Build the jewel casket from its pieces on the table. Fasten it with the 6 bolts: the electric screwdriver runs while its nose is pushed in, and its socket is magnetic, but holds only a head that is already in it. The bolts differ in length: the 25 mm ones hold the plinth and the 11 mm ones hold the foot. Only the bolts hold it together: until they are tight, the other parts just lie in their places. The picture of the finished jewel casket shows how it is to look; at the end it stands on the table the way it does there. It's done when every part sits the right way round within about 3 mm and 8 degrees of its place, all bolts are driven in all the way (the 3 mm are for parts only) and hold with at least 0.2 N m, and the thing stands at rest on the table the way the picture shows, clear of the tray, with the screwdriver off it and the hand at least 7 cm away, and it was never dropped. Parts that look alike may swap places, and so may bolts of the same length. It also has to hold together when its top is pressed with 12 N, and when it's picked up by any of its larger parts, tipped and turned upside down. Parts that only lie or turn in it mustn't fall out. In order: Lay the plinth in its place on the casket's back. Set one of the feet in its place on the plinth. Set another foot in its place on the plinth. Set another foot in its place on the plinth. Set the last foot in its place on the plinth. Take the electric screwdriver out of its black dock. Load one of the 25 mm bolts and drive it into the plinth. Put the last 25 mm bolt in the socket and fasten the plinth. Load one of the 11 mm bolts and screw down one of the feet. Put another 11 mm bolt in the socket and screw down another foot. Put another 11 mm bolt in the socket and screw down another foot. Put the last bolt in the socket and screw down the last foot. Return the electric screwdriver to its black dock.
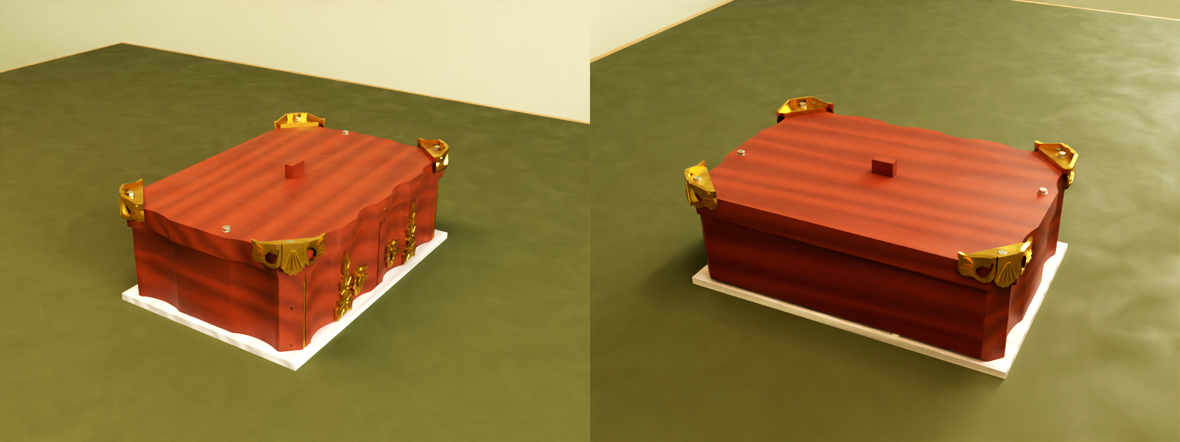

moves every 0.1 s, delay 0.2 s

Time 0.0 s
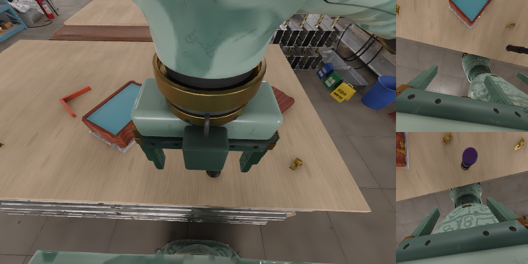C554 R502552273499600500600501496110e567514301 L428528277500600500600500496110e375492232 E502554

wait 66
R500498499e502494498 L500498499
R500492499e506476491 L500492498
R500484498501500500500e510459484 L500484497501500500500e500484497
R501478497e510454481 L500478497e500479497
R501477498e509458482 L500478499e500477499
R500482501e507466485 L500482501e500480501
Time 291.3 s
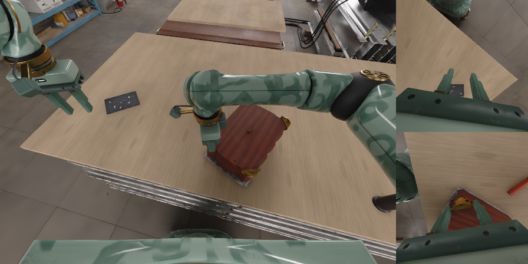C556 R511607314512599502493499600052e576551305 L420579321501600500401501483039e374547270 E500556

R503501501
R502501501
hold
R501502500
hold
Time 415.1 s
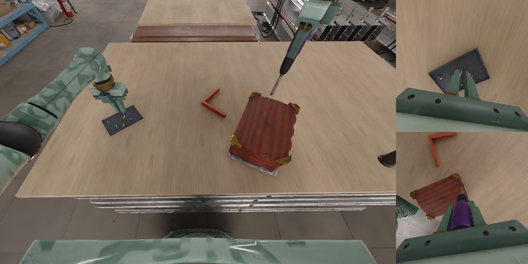C556 R570561361501600499558500582034e598522297 L419623360500600500600500496012e402569289 E500556

hold
hold
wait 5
R500499499
R500500498
hold
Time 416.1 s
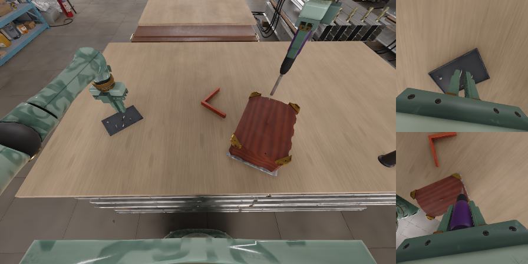C556 R570561361500600499558500582034e598522297 L419623360500600500600500496012e402569289 E500556

R501500499
R502500500
R501500501
R499500501
R498500501
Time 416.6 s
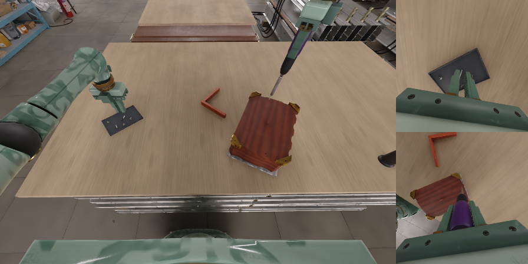C556 R571561361500600499558501582034e598522297 L419623360500600500600500496012e402569289 E500556

R498500500
R498500499
R499499498
R500499497
R501499497
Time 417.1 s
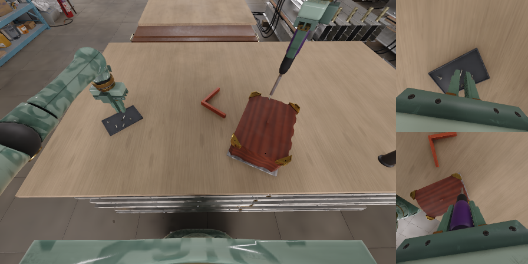C556 R570561362501600499558500582034e597522297 L419623360500600500600500496012e402569290 E500556

R501499498
R502499499
R503499500
R502500501
R500500502
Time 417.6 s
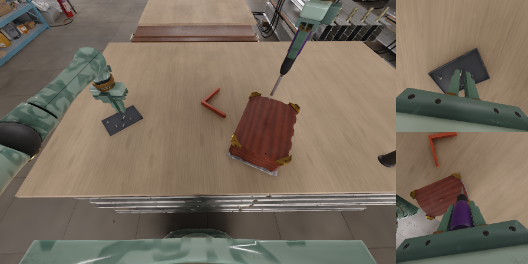C556 R571561361500600500558500582034e599522296 L419623360500600500600500496012e402569289 E500556

R499500502
R498499501
R497499500
R497500498
R498499497
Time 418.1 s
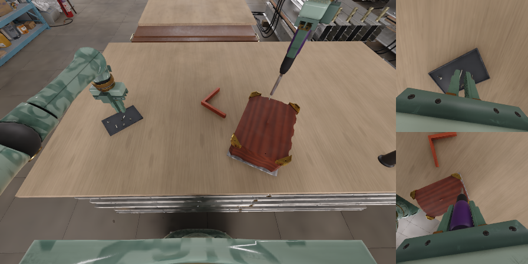C556 R570561362501600499558500582034e597522297 L419623360500600500600500496012e402569289 E500556

R500499496
R501500497
R501499499
R501499501
hold
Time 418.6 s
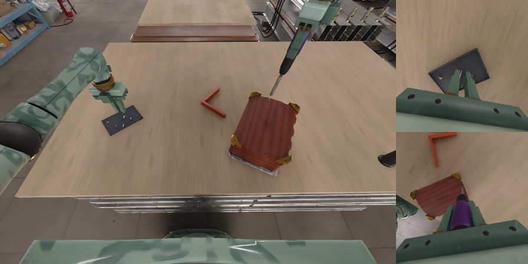C556 R570561361501600500558500582034e599522296 L419623360500600500600500496012e402569289 E500556

hold
hold
hold
hold
hold
hold
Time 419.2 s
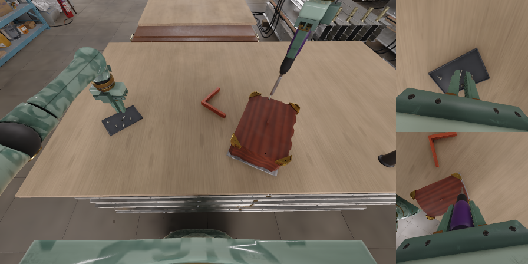C556 R570561361501600499558500582034e598522297 L419623360500600500600500496012e402569289 E500556

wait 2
R500498499
R500496499
R499496499
R497497498
R498499499
R499500499
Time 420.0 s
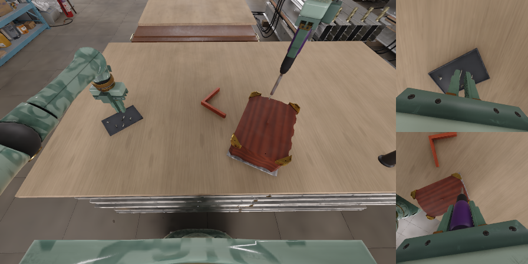C556 R570561361500600499558500582034e598522297 L419623360500600500600500496012e402569289 E500556

hold
R500499499
R500499499
R500500499
hold
R500498499
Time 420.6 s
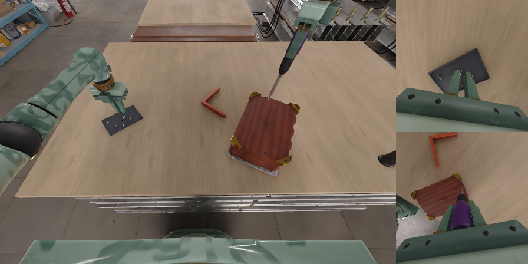C556 R570561361500600499558500582034e598522297 L419623360500600500600500496012e402569289 E500556

hold
hold
hold
hold
hold
hold
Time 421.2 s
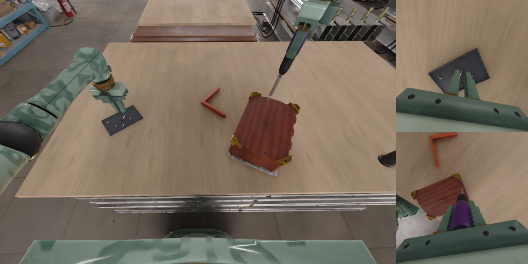C556 R570561361500600499558500582034e598522297 L419623360500600500600500496012e402569289 E500556

hold
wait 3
R500499500
R501500500
R501500500
R500500500
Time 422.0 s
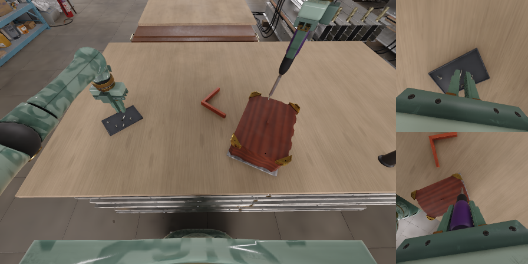C556 R570561361500600499558500582034e598522297 L419623360500600500600500496012e402569289 E500556

R498500500
hold
R499500498
R499500497
R500499497
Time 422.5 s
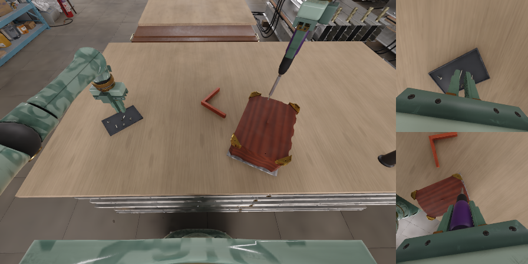C556 R569561361501600499558500582034e598522297 L419623360500600500600500496012e402569289 E500556

R501499498
R502499499
R502499499
R502499500
R501500502
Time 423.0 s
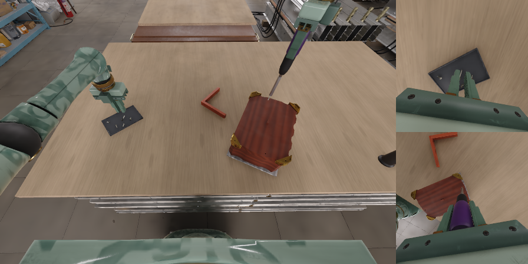C556 R570561361500600500558500582034e599522296 L419623360500600500600500496012e402569289 E500556

R500499502
R498499501
R498499500
R497500499
R498499498
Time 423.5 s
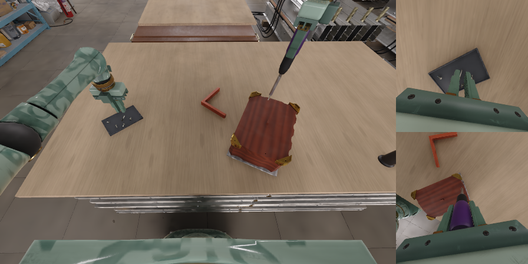C556 R569561362501600499558501582034e597522297 L419623360500600500600500496012e402569289 E500556

R499499497
R500500497
R502499497
R503499498
R503499500
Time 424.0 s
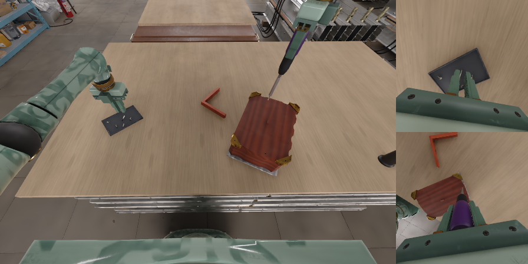C556 R569561361501600500558500582034e598522297 L419623360500600500600500496012e402569289 E500556

R501500501
R499500501
hold
R499500500
hold
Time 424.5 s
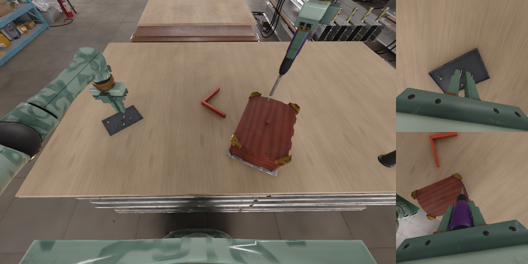C556 R570561361500600499558501582034e598522297 L419623360500600500600500496012e402569290 E500556

hold
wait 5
R500499500
R500497500
R500496501
R501496502
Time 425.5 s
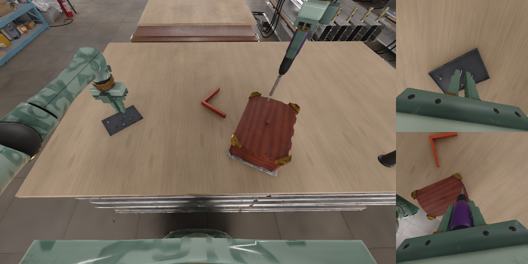C556 R570561361500600499558501582034e598522297 L419623360500600500600500496012e402569289 E500556

R502497502
R502499500
hold
R500500499
hold
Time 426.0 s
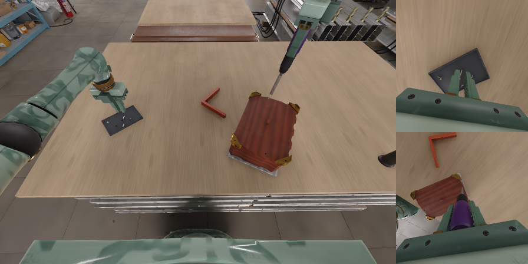C556 R570561362500600499558500582034e597522297 L419623360500600500600500496012e402569289 E500556

hold
R500499499
hold
R500500499
hold
R500498499
R500498500
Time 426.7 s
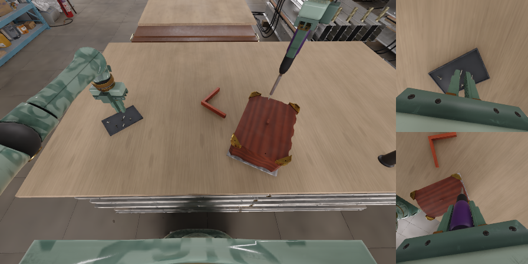C556 R570561362500600499558500582034e597522297 L419623360500600500600500496012e402569289 E500556

hold
hold
hold
hold
hold
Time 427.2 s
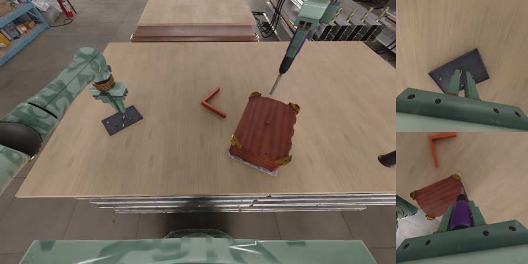C556 R570561362500600499558500582034e597522297 L419623360500600500600500496012e402569289 E500556

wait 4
R500499499
R499500500
hold
R499500499
R499500498
R500500497
R501500498
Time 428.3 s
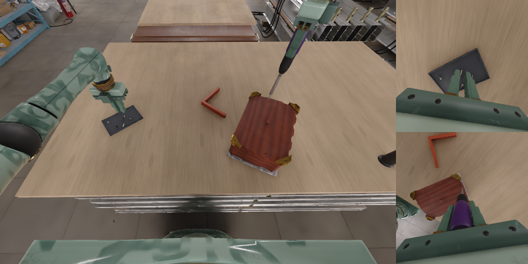C556 R570561362501600499558500582034e597522297 L419623360500600500600500496012e402569289 E500556

R502500499
R502500499
R502500500
R501499501
R500499502
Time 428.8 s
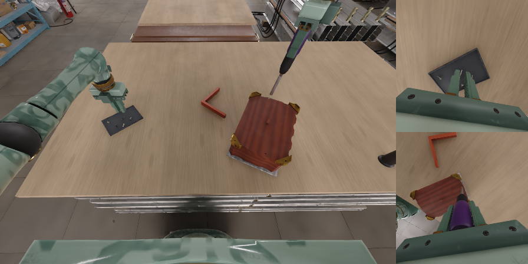C556 R571561362500600500558500582034e598522297 L419623360500600500600500496012e402569289 E500556

R499500502
R498500500
R497499499
R498499498
R499499497
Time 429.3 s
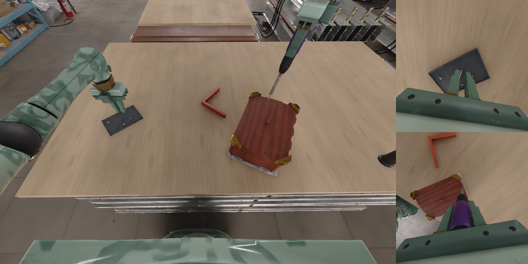C556 R570561363501600499558501582034e596522298 L419623360500600500600500496012e402569290 E500556

R500499496
R502499497
R503499499
R503500500
R502500501
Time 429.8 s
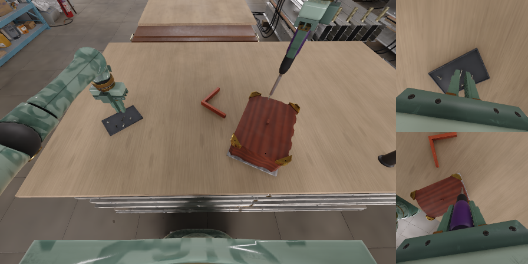C556 R570561362500600500558500582034e598522297 L419623360500600500600500496012e402569289 E500556

R501500502
R500500503
R499499501
R499500499
R499500498
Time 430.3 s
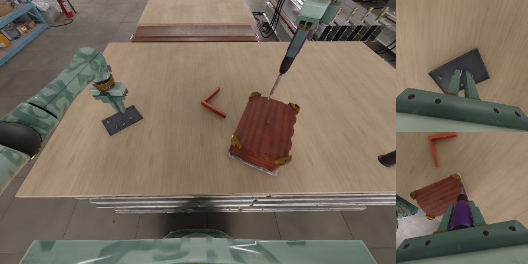C556 R571561363500600499558501582034e597522298 L419623360500600500600500496012e402569289 E500556

hold
hold
hold
hold
hold
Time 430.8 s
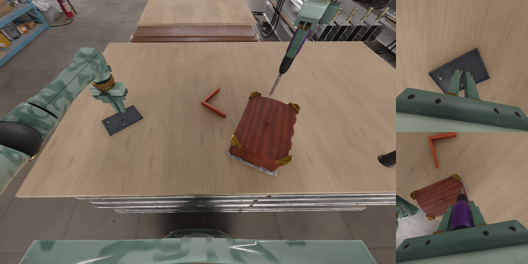C556 R570561362500600499558501582034e597522297 L419623360500600500600500496012e402569290 E500556

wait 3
R500498499
R500496499
R499493500
R499492500
R500492499
R501491499
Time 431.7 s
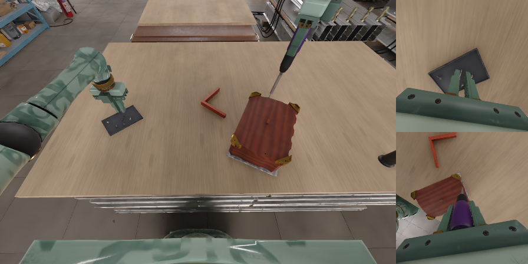C556 R570560362500600499558500582034e597521297 L419623360500600500600500496012e402569289 E500556

R500492499
R499494499
R500496499
R500497499
R500498499
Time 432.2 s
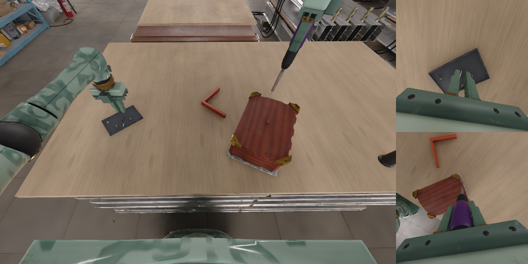C556 R570557362500600499558500582034e596519297 L419623360500600500600500496012e402569289 E500556

hold
hold
hold
hold
hold
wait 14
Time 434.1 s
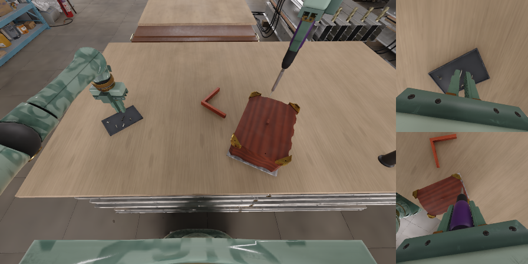C556 R570557362500600499558500582034e596519297 L419623360500600500600500496012e402569289 E500556

hold
hold
hold
hold
hold
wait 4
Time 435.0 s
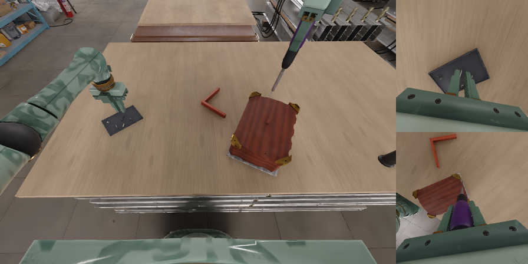C556 R570557362500600499558500582034e596519297 L419623360500600500600500496012e402569289 E500556

hold
hold
hold
hold
hold
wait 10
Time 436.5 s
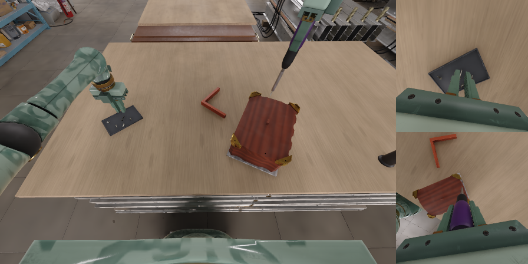C556 R570557362500600499558500582034e596519297 L419623360500600500600500496012e402569289 E500556

hold
hold
hold
hold
hold
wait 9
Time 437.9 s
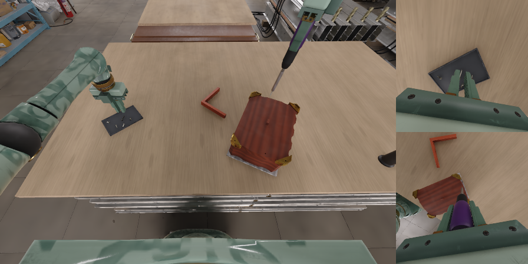C556 R570557362500600499558500582034e596519297 L419623360500600500600500496012e402569289 E500556

hold
hold
hold
hold
hold
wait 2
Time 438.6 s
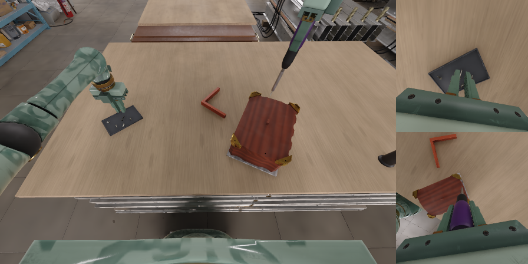C556 R570557362500600499558500582034e596519297 L419623360500600500600500496012e402569289 E500556

hold
hold
hold
hold
hold
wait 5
